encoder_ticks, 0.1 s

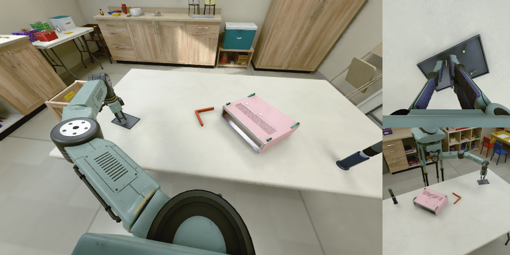R joints -69 97 103 48 76 85 -115, 708 488 31, 0 0 -100, 68 73 0, 12. Torso joints 608. Base. Camera 233 11 574, 65 9 -75, 13 -99 0
1267,3148,3218,2592,2917,3016,738,12,608,0,0,2048

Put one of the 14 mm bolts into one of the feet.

1268,3139,3222,2593,2921,3006,736,12,608,0,0,2048
